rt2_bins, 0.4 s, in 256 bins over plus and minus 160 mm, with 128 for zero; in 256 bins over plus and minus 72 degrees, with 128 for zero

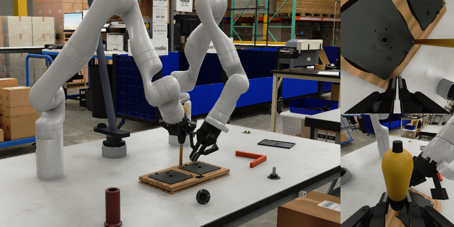R 361 17 921, -42 72 -56, 87 50 -1, 31. L 343 112 810, -35 -35 -87, -62 -61 50, 4. Camera 1469 -1156 1275, -69 70 -18, 71 71 1

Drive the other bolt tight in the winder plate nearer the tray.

0 128 128 126 128 128 128 255 128 128 127 128 128 128 232
